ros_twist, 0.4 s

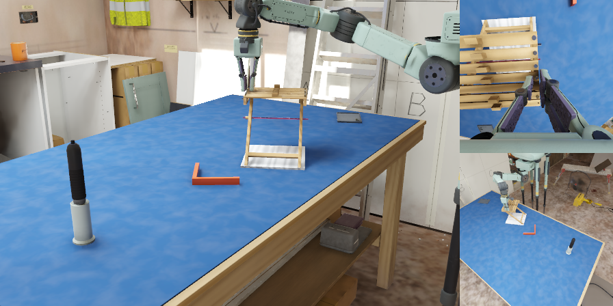R 761 228 226, 1 -1 -100, 91 41 1, 12. Base. Camera -122 1554 529, 56 -77 -32, -81 -58 -1

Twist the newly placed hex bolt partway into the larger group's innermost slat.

twist: {linear: {x: 0.006, y: 0.003, z: 0.000}, angular: {x: 0.01, y: 0.00, z: 1.00}}
gripper: {position: 0.012}
cmd_vel: {linear: {x: 0.000, y: 0.000}, angular: {z: 0.000}}
